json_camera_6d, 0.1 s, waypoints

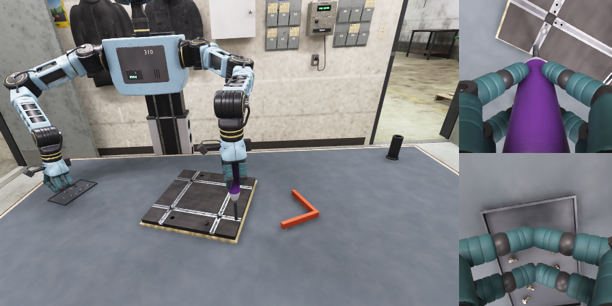R -636 148 916, -1 93 36, -86 -19 47, 0, tips 19 -6 108, 19 5 107, -19 5 108, -19 -5 108. L 14 79 681, 5 88 47, -17 -45 88, 10, tips 20 13 129, 19 -14 129, -19 -8 128, -19 10 129. Base. Camera 548, -5 -89 -46
{"right": {"position": [-0.636, 0.148, 0.916], "rotation": [-0.504, 0.311, -0.806, -0.864, -0.192, 0.466], "gripper": 0.000, "thumb": [0.019, -0.006, 0.108], "index": [0.019, 0.005, 0.107], "middle": [-0.019, 0.005, 0.108], "ring": [-0.019, -0.005, 0.108]}, "left": {"position": [0.014, 0.079, 0.681], "rotation": [-0.984, 0.125, -0.124, -0.168, -0.451, 0.876], "gripper": 0.010, "thumb": [0.020, 0.013, 0.129], "index": [0.019, -0.014, 0.129], "middle": [-0.019, -0.008, 0.128], "ring": [-0.019, 0.010, 0.129]}, "base": [0.000, 0.000, 0.000]}

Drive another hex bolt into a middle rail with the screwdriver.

{"right": {"position": [-0.636, 0.149, 0.916], "rotation": [-0.509, 0.312, -0.802, -0.861, -0.193, 0.471], "gripper": 0.001, "thumb": [0.019, -0.001, 0.104], "index": [0.019, -0.003, 0.100], "middle": [-0.019, -0.005, 0.100], "ring": [-0.019, 0.005, 0.101]}, "left": {"position": [0.013, 0.081, 0.683], "rotation": [-0.985, 0.121, -0.126, -0.168, -0.455, 0.875], "gripper": 0.000, "thumb": [0.018, -0.001, 0.123], "index": [0.022, 0.007, 0.119], "middle": [-0.016, 0.005, 0.122], "ring": [-0.016, -0.003, 0.124]}, "base": [0.000, -0.001, 0.000]}
